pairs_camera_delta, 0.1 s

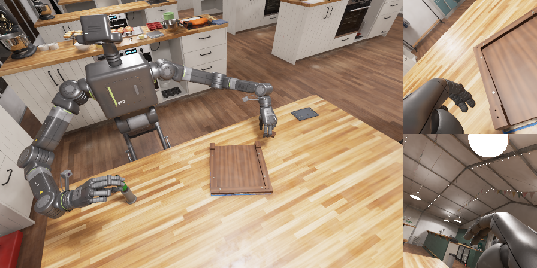R -275 175 650, 90 6 44, 39 -56 -73, 48, tips 15 15 124, 24 78 125, 6 79 125, -10 40 65, -22 39 59. L 334 -13 1044, 7 72 69, -18 -67 72, 43, tips 15 -19 124, 24 -76 125, 6 -76 125, -10 -41 65, -21 -39 58. Base. Camera 850, -7 -72 -69

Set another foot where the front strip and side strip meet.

R: rotation rx=+0.1 ry=+0.1 rz=-0.1 grip=+1 thumb thumb_x=+0 thumb_y=+1 thumb_z=+0 index index_x=-1 index_y=+0 index_z=+0 middle middle_x=+0 middle_y=+0 middle_z=+0 ring ring_x=+0 ring_y=+0 ring_z=+0 little little_x=+0 little_y=+0 little_z=-1 | L: position x=+20 y=-11 z=+16 rotation rx=-0.5 ry=-7.0 rz=-7.2 grip=-4 thumb thumb_x=+0 thumb_y=+4 thumb_z=+1 index index_x=+0 index_y=-3 index_z=+1 middle middle_x=+1 middle_y=-2 middle_z=+1 ring ring_x=+0 ring_y=+0 ring_z=+2 little little_x=+0 little_y=+0 little_z=+1 | base forward=+0 left=+0 turn_left=+0.0
